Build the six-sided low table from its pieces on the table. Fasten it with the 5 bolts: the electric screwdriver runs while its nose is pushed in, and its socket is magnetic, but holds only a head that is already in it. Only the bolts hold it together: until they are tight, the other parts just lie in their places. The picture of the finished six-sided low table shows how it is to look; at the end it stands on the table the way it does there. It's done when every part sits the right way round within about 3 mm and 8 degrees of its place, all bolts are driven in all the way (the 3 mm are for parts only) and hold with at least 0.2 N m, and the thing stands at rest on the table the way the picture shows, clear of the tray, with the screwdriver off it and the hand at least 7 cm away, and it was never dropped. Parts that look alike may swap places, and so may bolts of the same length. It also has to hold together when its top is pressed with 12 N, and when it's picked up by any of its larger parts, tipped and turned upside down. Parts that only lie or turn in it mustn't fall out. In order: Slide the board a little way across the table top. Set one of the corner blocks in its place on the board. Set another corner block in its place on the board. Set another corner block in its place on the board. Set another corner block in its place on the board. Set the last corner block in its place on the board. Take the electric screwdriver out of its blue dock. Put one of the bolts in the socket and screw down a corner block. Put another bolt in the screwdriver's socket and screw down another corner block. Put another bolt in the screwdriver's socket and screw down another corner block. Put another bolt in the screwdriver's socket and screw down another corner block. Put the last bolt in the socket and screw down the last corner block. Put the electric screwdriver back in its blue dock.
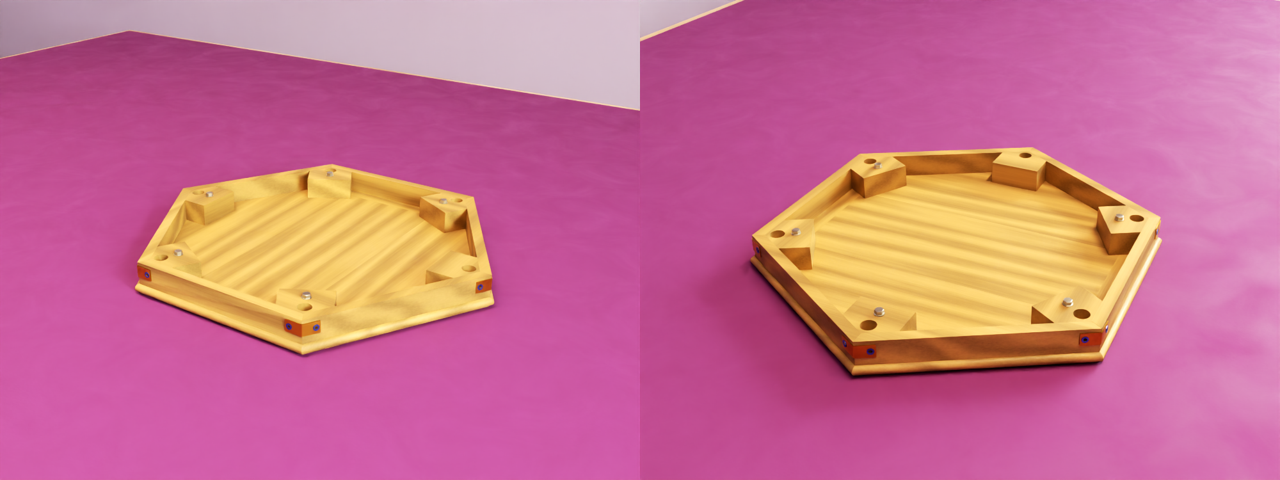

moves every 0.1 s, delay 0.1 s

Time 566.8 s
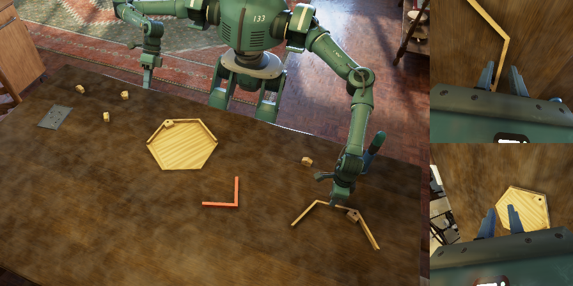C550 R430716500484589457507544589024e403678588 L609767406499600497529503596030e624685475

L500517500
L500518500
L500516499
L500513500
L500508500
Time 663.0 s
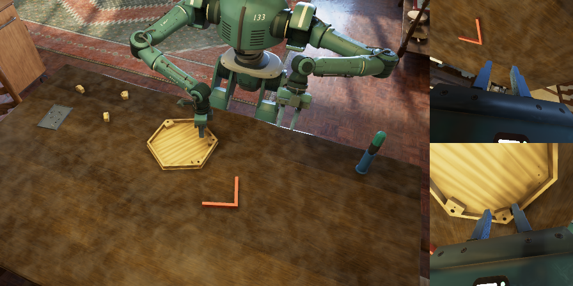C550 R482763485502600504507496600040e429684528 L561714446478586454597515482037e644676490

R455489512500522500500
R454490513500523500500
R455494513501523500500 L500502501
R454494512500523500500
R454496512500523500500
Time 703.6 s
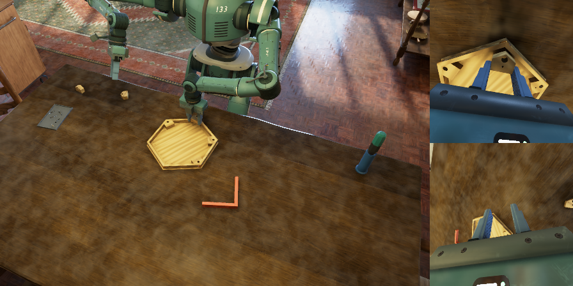C550 R396716513481589458457531585037e368668604 L477767502497600501589503454040e547694481

L500507500
L499510500501500501500
L499511501
L500511501
L500509501
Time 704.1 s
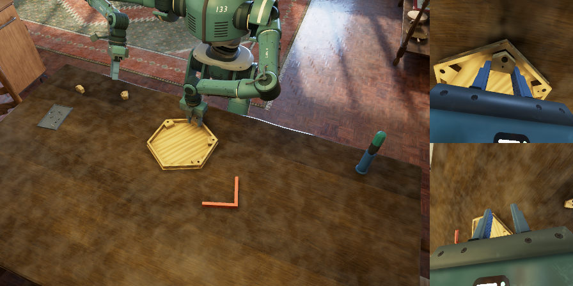C550 R396716513481589458457531585037e368668604 L477771502497600502589504454040e547696482

L500506501
L501504501
L501503501
L501502501
L500502501
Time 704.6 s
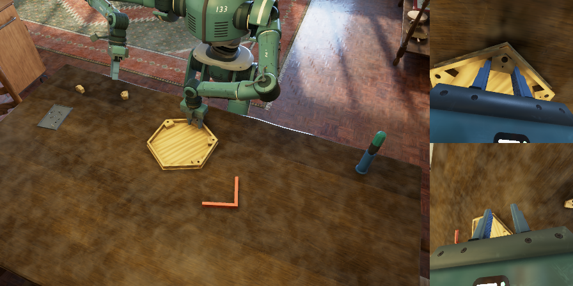C550 R396716513481589458457531585037e368668604 L477774503496600502589504454040e547698482

L500503500
L500503500
L500502500
L500501500
L500501500
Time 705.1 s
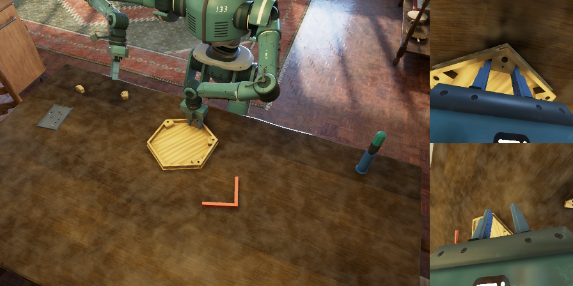C550 R396716513481589458457531585037e368668604 L477775503496600502589504454040e547698483

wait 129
R499500501500501499504 L500501500500500500515
R497501502500504498500 L500501500500500500508
R494503504499509495500
R491505506499514493500
R488506509499519490500 L500498500
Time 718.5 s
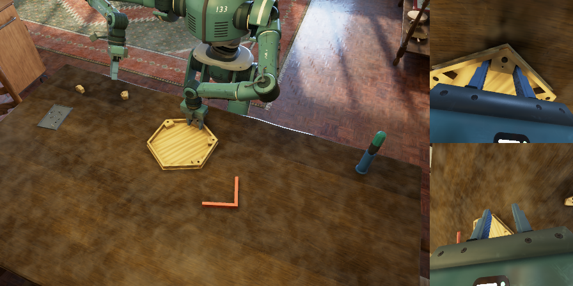C550 R395716514482589459461532586041e368668605 L477776503497600502589504454048e547698483

R484507512498524487500 L500495500
R482508514498528485500 L500489499
R481509515498530484500 L500484500
R481510515498530485500 L501478499
R481510516498531486500 L504473496499499500500
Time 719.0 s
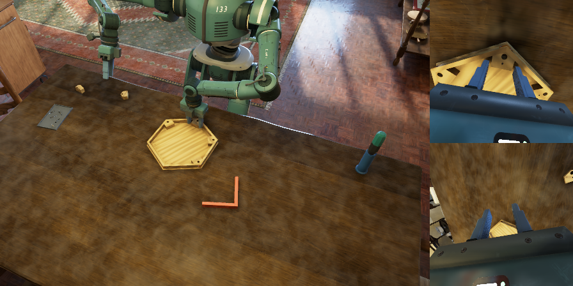C550 R387720520485592463506538592041e369671613 L477773503496600502589504454048e547696482

R482510516499531486500 L508469492497497501500
R481509515499531486500 L513466488496495502500
R481510515499532486500 L518465484495493502500
R481510515499532487500 L523466480494491503500
R481510516499532488500 L525467477493490504500
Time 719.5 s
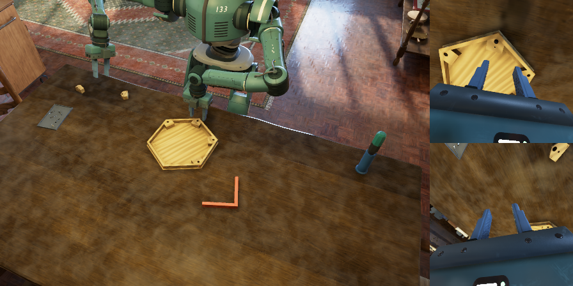C550 R377727531490594467568530567041e371674622 L483755498494600496591504459048e555687480

R481511516500532488500 L527468476493490504500
R481512516500532489500 L528469475493490504500
R481512515500532489500 L528469474492490504500
R481512515500532490500 L529469473492490505500
R481512515500532490500 L530470472492490506500
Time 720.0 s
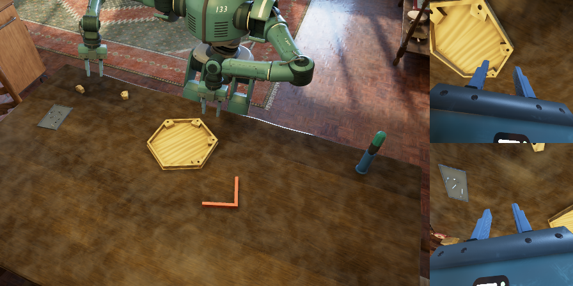C550 R369733540493596472598512517041e373675628 L497738486488598482597507476048e575678482

R481513516501533490500 L531472471492489506500
R481514516501533491500 L532473471492489507500
R481514516501533492500e502504504 L532475471492489507500
R481514515501533492500 L531476472492489508500e536495526
R481515515501534492500e501503502 L529478474493490507500
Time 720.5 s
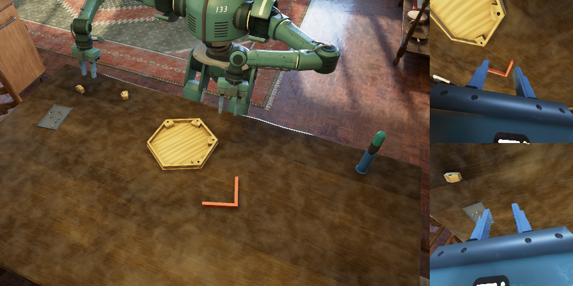C550 R361739547494597476594497465041e375676631 L512724473482593467598516491048e597673493

R481515514501533493500 L524482478494492506500e524496522
R482517515502533493500e500507501 L518489483496494505500
R481515515502534494500 L512490488497495503500
R481517516503534494500 L507497494
R480515515502534495500 L503497497499499501500
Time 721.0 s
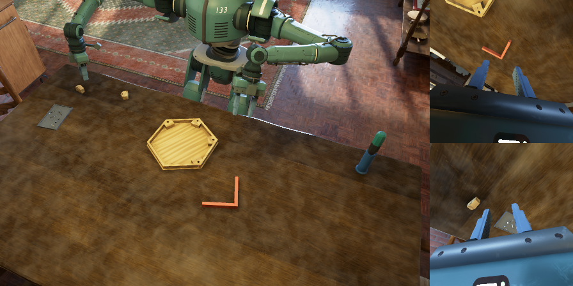C550 R352747554495598482555488418041e375677631 L525715461478586454596527504048e609673504

R481517515502533496500
R481517516503533496500 L500500500500500500500
R481517515503533496500
R481518515503533497500
R483518514503531498500
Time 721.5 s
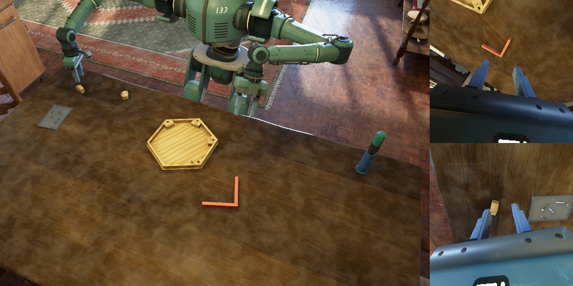C550 R342756561495599491491490401041e374677629 L526714460478586453596527505048e609673504

R486518513503527498500
R489517509502521499500
R492516507501514499500
R495513504501508500500e497498492
R498509502500504500500
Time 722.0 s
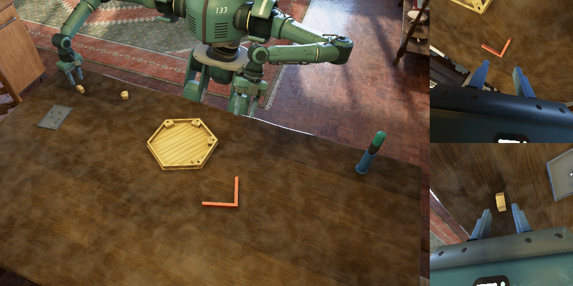C550 R334765566496600497449495414041e372678624 L526714460478586453596527505048e609673504

R499505500
R500503500500500500500
hold
L500500500
hold
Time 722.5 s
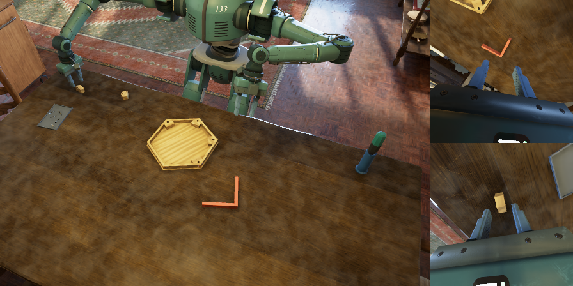C550 R334768566496600498446496416041e371677623 L526714460478586453596527505048e609672504

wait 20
R500501500
R500504500
R500509501500500500491
R500514500
R501517500
R500518500
